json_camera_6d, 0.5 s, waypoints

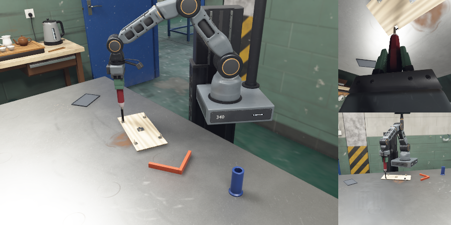R -224 -125 1345, 2 88 48, 4 48 -88, 28. Base. Camera 1477, -2 -88 -47
{"arm": {"position": [-0.224, -0.125, 1.345], "rotation": [0.999, -0.031, 0.025, 0.037, 0.478, -0.878], "gripper": 0.028}, "base": [0.000, 0.000, 0.000]}

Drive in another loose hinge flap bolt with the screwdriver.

{"arm": {"position": [-0.223, -0.125, 1.345], "rotation": [0.999, -0.036, 0.023, 0.037, 0.474, -0.880], "gripper": 0.000}, "base": [0.000, 0.000, 0.000]}
